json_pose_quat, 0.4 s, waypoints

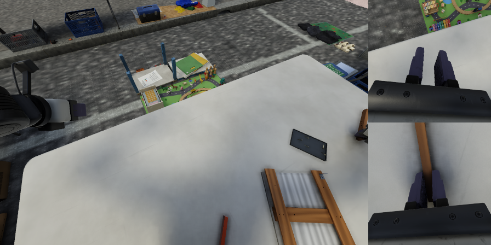R 447 -854 20, 40 -35 -85, -66 -75 0, 12. L 436 330 249, 57 0 -82, 0 -100 0, 21. Base. Head 0 62. Camera 225 0 563, 47 0 -88, 0 -100 0
{"right": {"position": [0.447, -0.854, 0.020], "rotation": [0.097, 0.899, -0.340, 0.258], "gripper": 0.012}, "left": {"position": [0.436, 0.330, 0.249], "rotation": [0.002, -0.953, 0.001, -0.302], "gripper": 0.021}, "base": [0.000, 0.000, 0.000], "head": [-0.001, 1.083]}

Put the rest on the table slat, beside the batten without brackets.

{"right": {"position": [0.411, -0.835, 0.020], "rotation": [0.097, 0.899, -0.340, 0.257], "gripper": 0.000}, "left": {"position": [0.435, 0.330, 0.249]}, "head": [-0.004, 1.082]}
